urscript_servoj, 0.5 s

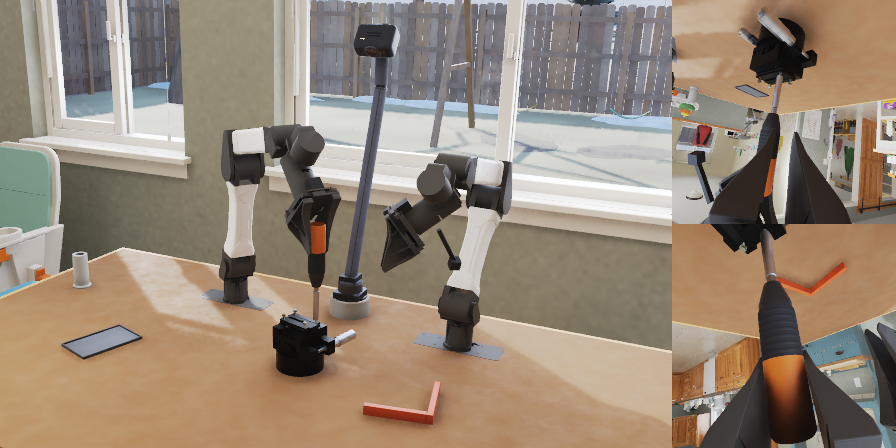R joints 55 9 70 56 89 0, 304 54 269, 40 59 -71, -83 56 0, 36. L joints 6 -35 112 67 48 -43, 248 187 235, 36 -71 -60, 89 45 0, 17. Camera 1555 667 728, -87 -40 -28, -42 91 2
servoj([0.9634, 0.1501, 1.2252, 0.9808, 1.5614, -0.0039]) # right
rq_move(133) # right
servoj([0.1111, -0.6051, 1.9603, 1.1618, 0.8388, -0.7523]) # left
rq_move(198) # left

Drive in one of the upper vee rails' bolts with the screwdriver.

servoj([0.9634, 0.1167, 1.2816, 0.9392, 1.5622, 0.0004]) # right
rq_move(167) # right
